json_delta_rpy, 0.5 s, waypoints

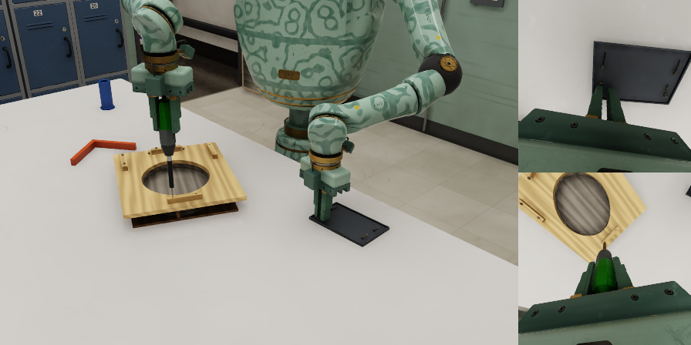R 584 -100 986, 0 0 -100, -15 99 0, 30. L 455 202 779, 0 0 -100, 51 86 0, 9. Base. Camera 1433 482 1402, -81 -36 -46, -40 91 0

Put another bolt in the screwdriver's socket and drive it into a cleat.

{"right": {"position": {"x": 0.0, "y": 0.1, "z": 0.9}, "grip": 0.14}, "left": {"position": {"x": 4.2, "y": 9.5, "z": -0.7}, "rotation": {"roll": 0.0, "pitch": -0.4, "yaw": 0.1}}, "base": {"forward": 0.0, "left": 0.3, "turn_left": 0.0}}
